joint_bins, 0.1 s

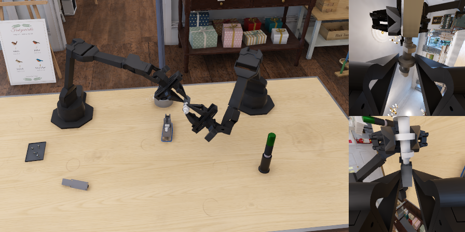R joints 61 17 76 20 43 -121, 299 67 244, 13 72 -68, -6 -68 -73, 17. L joints 36 31 110 131 101 -57, 355 73 234, -13 -82 56, -4 -56 -83, 27. Camera 1480 -94 1152, -76 8 -64, 10 99 0

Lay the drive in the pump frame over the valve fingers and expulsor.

128 128 128 128 128 128 28 128 128 128 128 128 128 163
